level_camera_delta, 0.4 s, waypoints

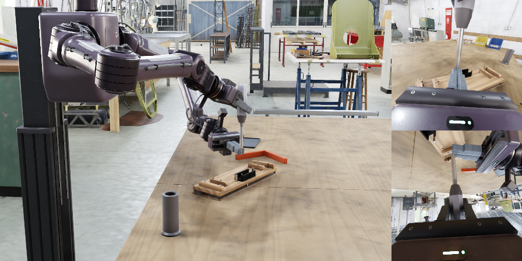R 149 280 1529, 70 54 47, -55 0 83, 29. L 138 417 1534, 41 10 -91, -91 0 -41, 0. Base. Camera 1265, 0 22 97, 100 0 0

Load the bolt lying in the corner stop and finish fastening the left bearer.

R499500501500483501471 L501499501500518500499 B500500500
